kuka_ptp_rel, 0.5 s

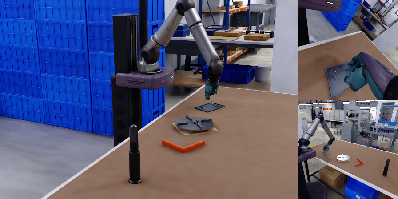R joints 9 40 0 108 32 60 -143, 398 21 48, -6 -6 -100, -39 92 -4, 0, tips 18 39 106, 19 52 108, 7 44 71, -10 41 62, -21 39 57. Torso joints 631. Base. Camera 1054 -1987 682, -43 86 -29, 89 45 -1

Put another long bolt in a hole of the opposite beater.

PTP_REL {A1 1.61, A2 -11.13, A3 -2.77, A4 10.94, A5 8.10, A6 -12.69, A7 1.59}
